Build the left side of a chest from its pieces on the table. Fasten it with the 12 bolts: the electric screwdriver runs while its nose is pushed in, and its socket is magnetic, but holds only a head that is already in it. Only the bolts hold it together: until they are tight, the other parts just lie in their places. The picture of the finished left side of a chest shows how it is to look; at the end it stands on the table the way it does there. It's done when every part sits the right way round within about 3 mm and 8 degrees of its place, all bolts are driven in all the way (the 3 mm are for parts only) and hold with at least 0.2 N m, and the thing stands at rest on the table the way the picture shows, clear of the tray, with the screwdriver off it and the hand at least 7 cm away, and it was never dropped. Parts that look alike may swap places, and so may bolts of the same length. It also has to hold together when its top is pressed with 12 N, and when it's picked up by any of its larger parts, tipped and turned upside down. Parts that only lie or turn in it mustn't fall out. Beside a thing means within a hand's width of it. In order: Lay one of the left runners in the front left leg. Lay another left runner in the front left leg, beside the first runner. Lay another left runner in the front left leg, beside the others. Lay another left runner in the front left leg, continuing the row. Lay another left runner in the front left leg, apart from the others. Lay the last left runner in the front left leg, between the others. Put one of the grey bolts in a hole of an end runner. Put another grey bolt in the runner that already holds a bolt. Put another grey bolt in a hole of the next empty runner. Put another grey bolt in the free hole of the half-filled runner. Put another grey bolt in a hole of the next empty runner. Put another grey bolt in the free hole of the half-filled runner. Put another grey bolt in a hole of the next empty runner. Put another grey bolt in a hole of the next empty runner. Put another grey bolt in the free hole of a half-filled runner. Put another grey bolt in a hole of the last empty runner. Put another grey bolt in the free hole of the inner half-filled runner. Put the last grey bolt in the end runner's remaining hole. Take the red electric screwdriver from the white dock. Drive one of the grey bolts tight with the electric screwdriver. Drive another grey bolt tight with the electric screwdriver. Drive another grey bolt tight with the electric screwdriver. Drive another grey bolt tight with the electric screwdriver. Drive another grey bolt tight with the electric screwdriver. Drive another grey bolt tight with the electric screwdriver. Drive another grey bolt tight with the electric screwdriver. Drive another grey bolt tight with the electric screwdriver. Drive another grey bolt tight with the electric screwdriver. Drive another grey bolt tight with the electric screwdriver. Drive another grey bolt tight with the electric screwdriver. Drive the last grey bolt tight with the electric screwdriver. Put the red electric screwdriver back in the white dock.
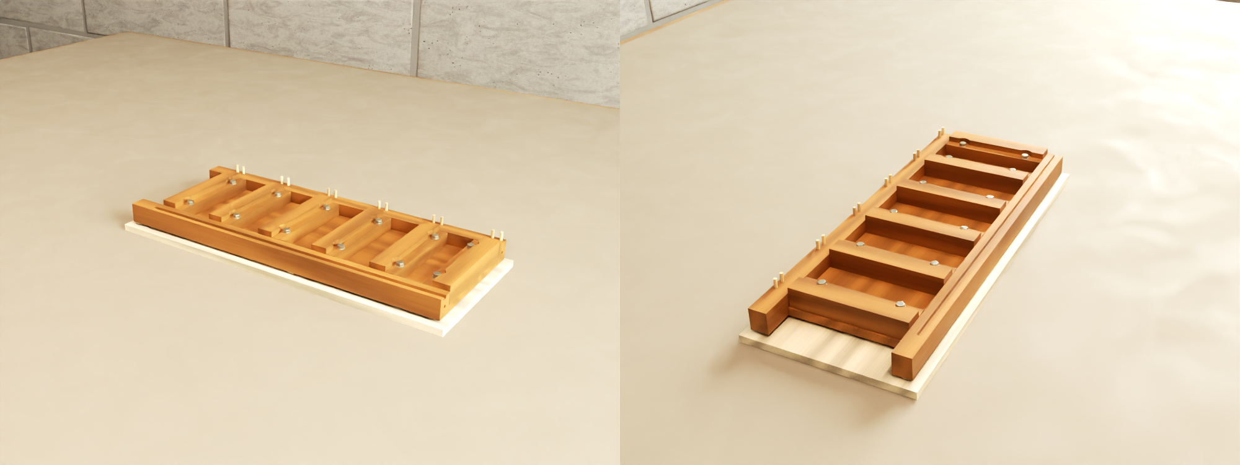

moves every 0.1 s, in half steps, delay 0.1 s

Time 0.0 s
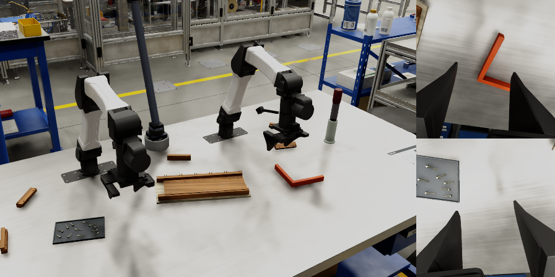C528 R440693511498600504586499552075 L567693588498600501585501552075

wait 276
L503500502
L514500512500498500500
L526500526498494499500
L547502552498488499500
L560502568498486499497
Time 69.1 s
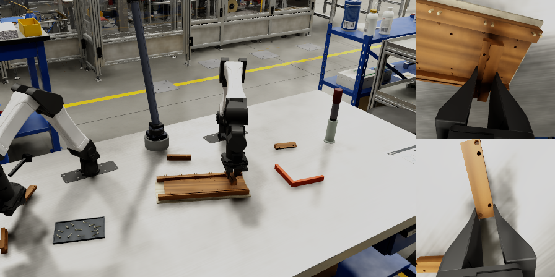C528 R357712529507594535598499483021 L527711562504600497599497515021

R500456500 L489516499501498498500
R499466502 L493510501499498497500
R499478502500500500500 L495506504
L498504508
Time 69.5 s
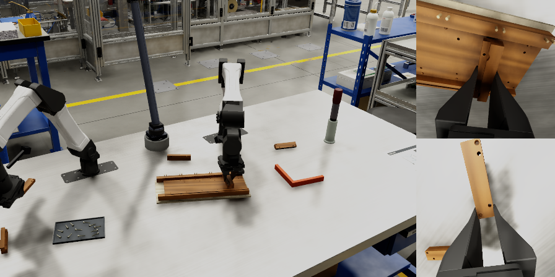C528 R357706529507594534598499483021 L525713562505600497599496516021

R500492500 L498500508503500499500
L497498505506500501500
L499500506512500502500
L498502503515500502500
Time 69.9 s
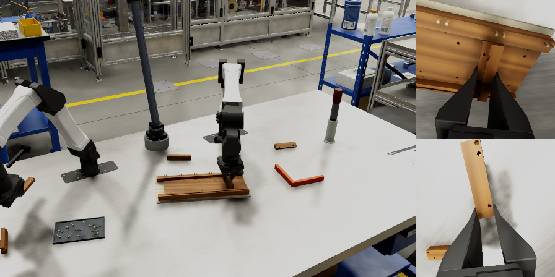C528 R357706529507594535599499483021 L525713563504600500599496516021

L498506503513500501500
L499506502511500501500
L499506502
L500508500503500502500
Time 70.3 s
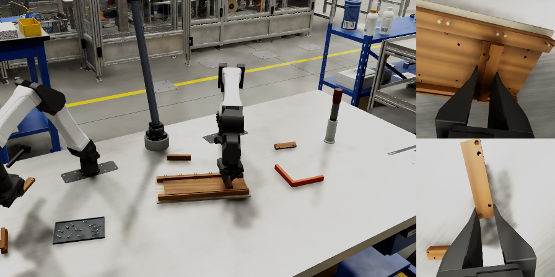C528 R357706529507594535599499483021 L525714563504600507599495516021

L500512500
L499516502
L499520502
L503522502
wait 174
L500516500
L500500500500500500500
L503488499
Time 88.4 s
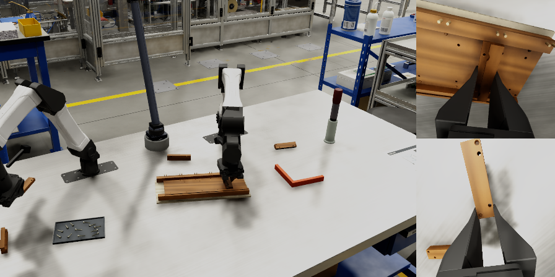C528 R357706529507594535599499483021 L525714563504600507599495516021

L503482499
L499474497497500501500
L504470497
L507462499
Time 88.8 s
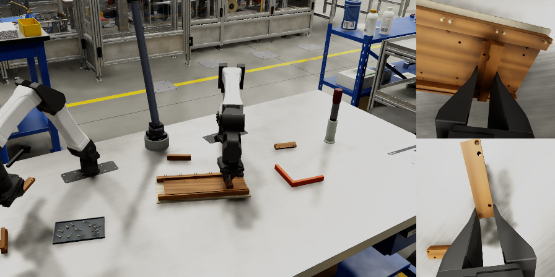C528 R357706529507594535599499483021 L525711563503600507599496516021

L521456500496500500500
L539458504493500501500
L554470505492500502500
L558484507492500502500
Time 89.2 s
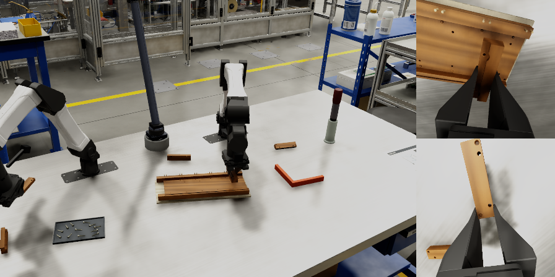C528 R357706529507594535599499483021 L532705563503600503599497516021

L543502508
L524514507495502502500
L510518503
L503512502
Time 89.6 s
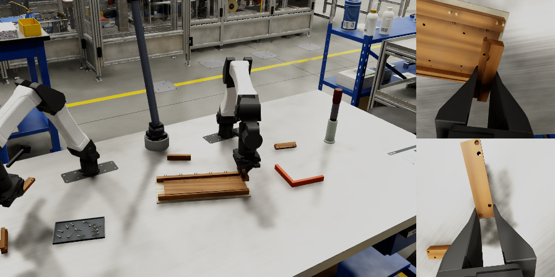C528 R357706529507594535599499483021 L538707565502600501599498516021

hold
hold
L500496500497500501500
hold
hold
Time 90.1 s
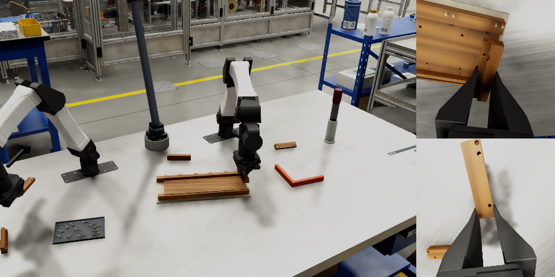C528 R357706529507594535599499483021 L538708565503600500599497516021

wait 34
L499500497
L497506496
L498512495496500500500
L498516495
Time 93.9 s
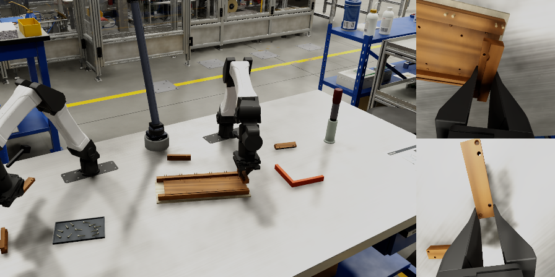C528 R357706529507594534599499483021 L538709564503600499599497516021

L498516499
L497512501
L495510504
L496506507
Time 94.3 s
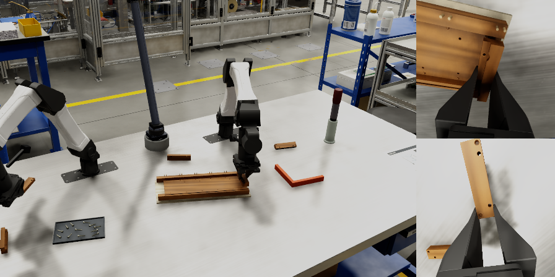C528 R357706529507594534599499483021 L537712565503600499599498516021

L498504508503498502500
L497500505508498502500
L495500504512500502500
L500502504512500502500
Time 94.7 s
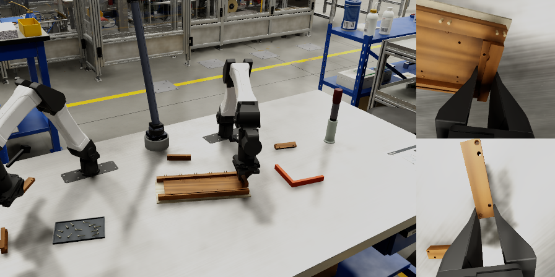C528 R357706529507594534599499483021 L538713565502600502599497516021

L497504501512500502500
L496506500510500503500
L498508499
L498510499
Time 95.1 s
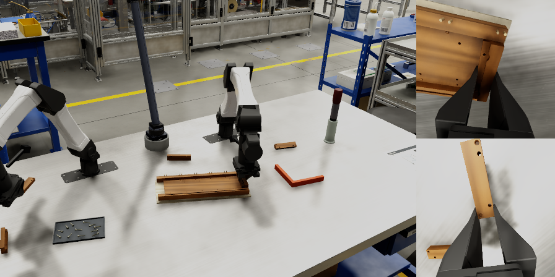C528 R357706529507594534599499483021 L538713565501600508599498516021

L500514500
L500516500502500501500
L500514500
L498512499
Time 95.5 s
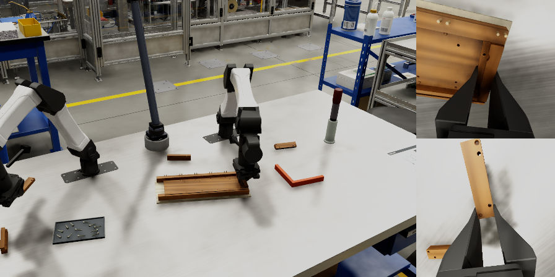C528 R357706529507594534599499483021 L538715565502600508599497516021

L497512501
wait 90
R508494491496496500500 L498508499
R518492476488492500500 L498504499502500501514
R533488457478484502500 L500502500
R550484441470478499500 L498502499502500501506
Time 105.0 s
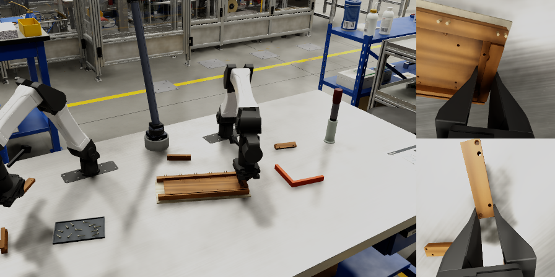C528 R359706526506595530599499486021 L537714565502600508599497516033

R562480431466474499500
R568476428465472496500 L501500498
R575476432464470495500 L501490498499500502503
R583478434464468494500 L497478498497502501500
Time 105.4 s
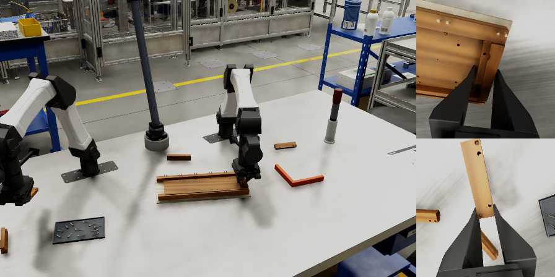C528 R371702512503600508600497505021 L538714565501600509599497516029

R590482438464468491500 L496466500493500501500
R593486445465468489500 L496454500489496503500
R600490453465468489500 L483450497486486508500
R604492458467466489500 L469456494486476517504
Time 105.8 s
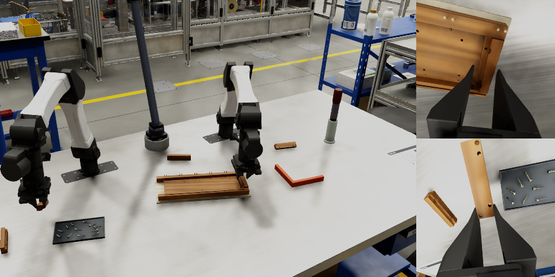C528 R388699500509598485596495527021 L537708565500600504598500518032

R605488465468466487500 L453466494491462532500
R606484470467466486500 L442474493501454544500
R609480479468466484500 L440478489509448549500
R610478484469466485500 L440476484514446549504
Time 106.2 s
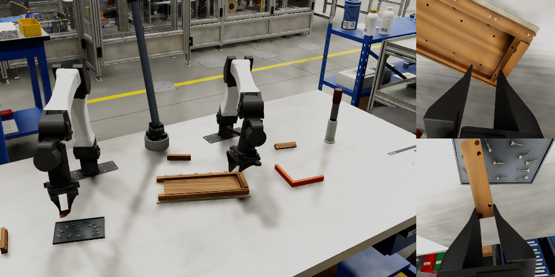C528 R409697493523592467587496550021 L527703563477597498588522542036

R609476490470466483500 L443472479517448551500
R611474498470466483500 L448464473519450552500
R608472508471466482500 L457456471522450551500
R608470515474464481500 L465448469523452549504
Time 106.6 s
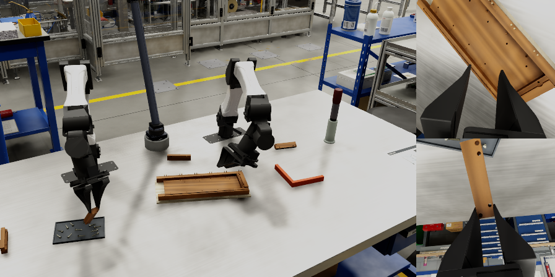C528 R430693491541581458573499569021 L516696559446584495556540572040

R605466522474464481500 L473444466524454550500
R604464527474466481500 L481440464528456552500
R601462536474466481500 L488440464529460551500
R597462543475464479500 L494440462530464549500
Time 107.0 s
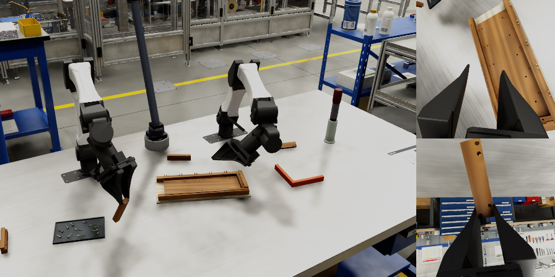C528 R451687496561567457554504584021 L511684553423562487516538591044

R592460549477464480500 L486454467523472541500
R587456554478466478500 L478472474514482528505
R585458562478464478500 L478492483507490516500
R580464570478464478500 L476500489
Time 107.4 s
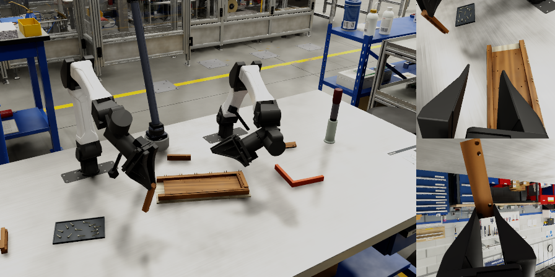C528 R469680506578551465534511593021 L507677547412544481492526596049

R578474578479464477500 L482500495502498501497
R572482584479462477500
R565486589479462477500
R559488595480462475500
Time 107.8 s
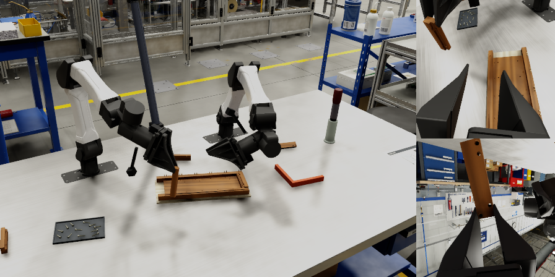C528 R484676521592535481512521597021 L505678546412543481491524597046

R549488596481464473500
R539490593482466476500
R524490576486474480500 L496492503
R513490554490482485500
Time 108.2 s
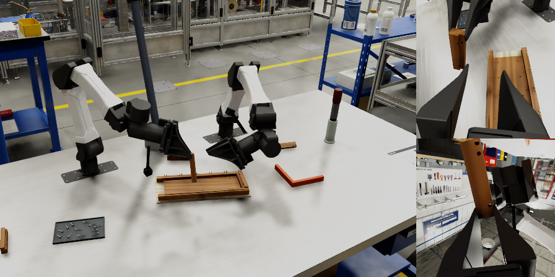C528 R492675538598520498495531595021 L505678546412543481491524597046

R506492531492490491500
R501494514496494495500
hold
hold
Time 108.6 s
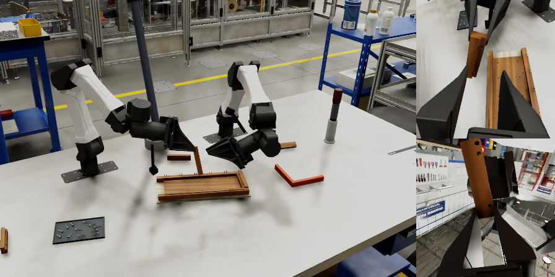C528 R494674544599514506490535593021 L505678546412543481491524597046

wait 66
L496498495
L492504489
L488508480496502503500
L482514471495502504500
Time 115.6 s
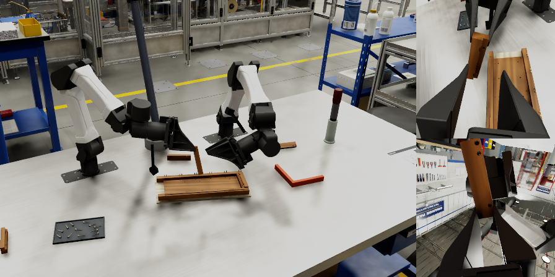C528 R494675545599514506489535593021 L504678545412543481491525596046

L479520472
L478518478499500502500
L478518485
L480518491500500500494
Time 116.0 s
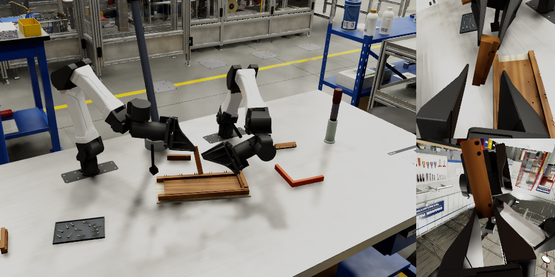C528 R494675545599514506489535593021 L500680540411541480491527596046

L484516496
L489508499
L493504501501500498483
hold
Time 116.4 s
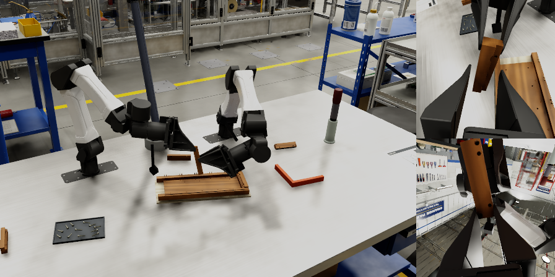C528 R494675545599514506489535593021 L498682539411541480491527596040

L497500501501500498492
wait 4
L496498503500500500490
hold
hold
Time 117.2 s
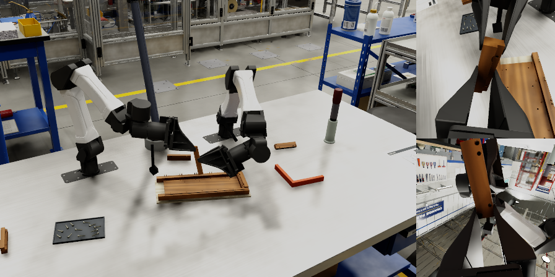C528 R494675545599514506489535593021 L498682539411541480491527596021

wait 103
R500494500497500498504 L497498501
R500496500498500499500 L500498500
R499498497500500500514 L500498500
R498498499500500500503
R498498499500500500511
R497498501
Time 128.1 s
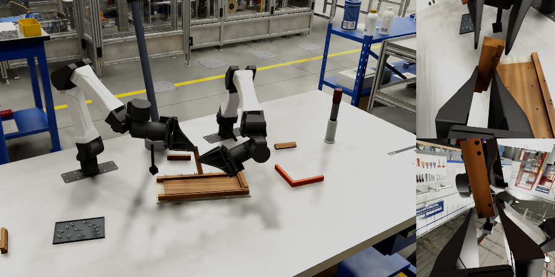C528 R494675545599514506489534593031 L498682539411542480491527596021

R493498501500500500505
R481498501
R469500498 L499500502
R458502490501502503500 L498504503497502494500
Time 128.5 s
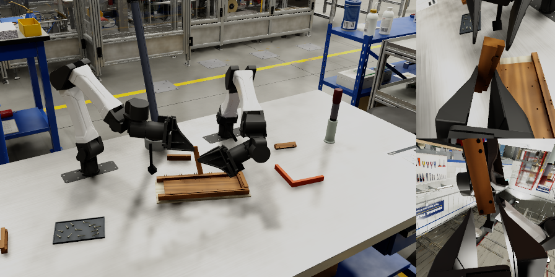C528 R491674544599514506489535593036 L498682539411542480491527596021

R455504474502508505500 L498510508492506486500
R458510449504516509500 L497522517482512474500
R463516424506522515504 L495532525476520461500
R459520406508528518500 L500540532472526452500
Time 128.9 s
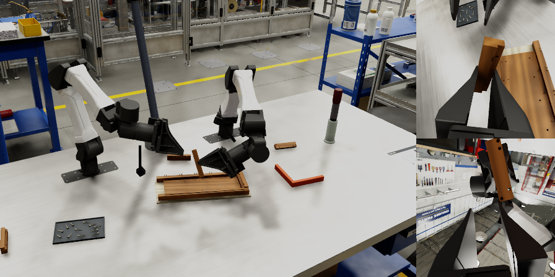C528 R482676535598520496497532595040 L498688542418554481503536593021

R455520401507532516500 L507540536469532448500
R449524403507532516500 L518538538470536447500
R446526408508530518503 L527538538473538446500
R440524411510530519500 L534534538478542446500
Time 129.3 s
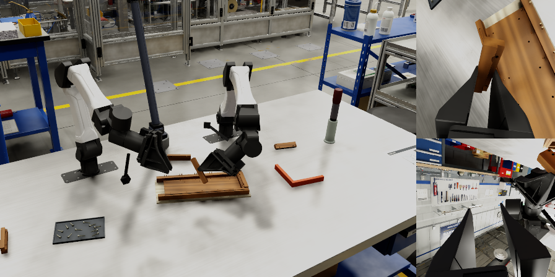C528 R473681516592532477514528595043 L501697549439577485539546580021

R434522414511530518500 L541528537479544447500
R428522420512530516500 L546520537483546449500
R425524426512530516503 L550512537485548450500
R417526431513530517500 L556506536489550450500
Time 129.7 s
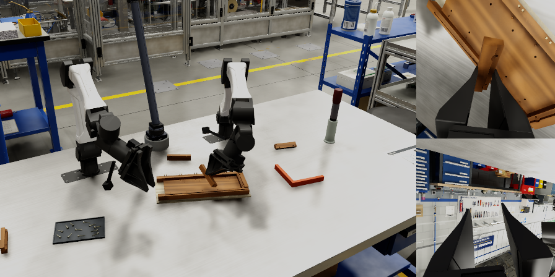C528 R459685500581544462531523592046 L510703556466593490575534557021

R413526435513528517500 L562502533494550450500
R408524439513528517500 L564496529497548452500
R402524445513528517503 L561492525499546456500
R400524453514528515500 L548496516501536466500
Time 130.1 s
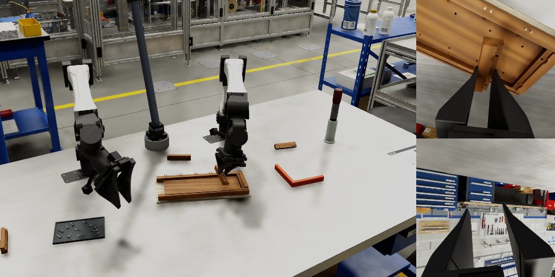C528 R441690488567556452546519587049 L523705561495600494596506527021

R399526459515526513500 L534506510501526478500
R400526466517526514500 L518514508501514489500
R398524473517526514503 L506520506504506497500
R394522480518526513500 L498514503503502499500
